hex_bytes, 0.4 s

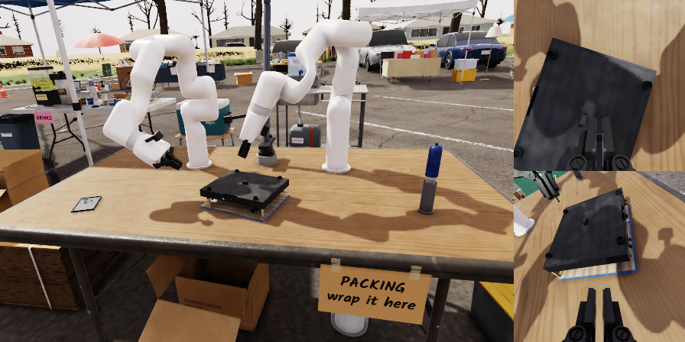R -320 378 1089, 85 50 -16, -39 37 -84, 7. L -60 336 1076, -39 92 8, 19 -1 98, 6. Camera 524, -2 36 93, 100 5 0

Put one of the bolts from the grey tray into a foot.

73B90A64C6C86AEE39E8F3B79017727DA7F57E6FEE
